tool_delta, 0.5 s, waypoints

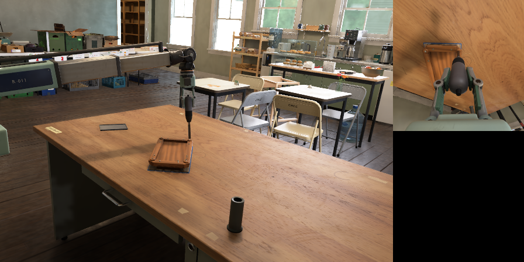R -17 363 1531, 9 99 -12, 99 -9 5, 34. Base. Camera 578, 2 31 95, 100 -6 0

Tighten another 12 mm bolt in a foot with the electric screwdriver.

R482512503508511500490
